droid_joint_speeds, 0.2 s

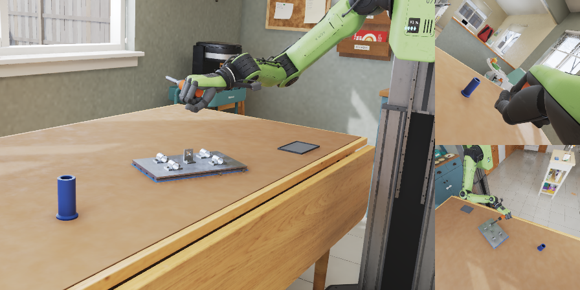R joints -1 46 104 -45 44, 560 -449 201, 46 -26 -85, 81 -26 52, 0, tips 35 65 102, 20 39 66, 5 38 66, -9 35 60. Torso joints 744. Base. Camera 1613 379 466, -80 -55 -25, -58 82 5

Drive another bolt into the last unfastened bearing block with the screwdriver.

[-0.06, 0.04, 0.09, -0.04, 0.06, 1.00, 0.000, 0.000, 0.000, 0.000, 0.000, 0.000, 0.000, 0.000, 0.000, 0.000, 0.000, 0.000, 0.000, -0.059, 0.000, 0.03]
